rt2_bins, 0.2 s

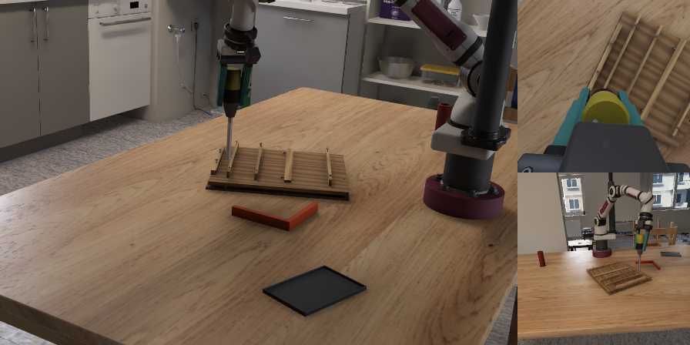R 492 197 191, 21 -20 -96, -69 -73 0, 38. Camera -309 1556 567, 44 -84 -32, -87 -49 6

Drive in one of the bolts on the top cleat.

0 143 122 133 128 128 141 167
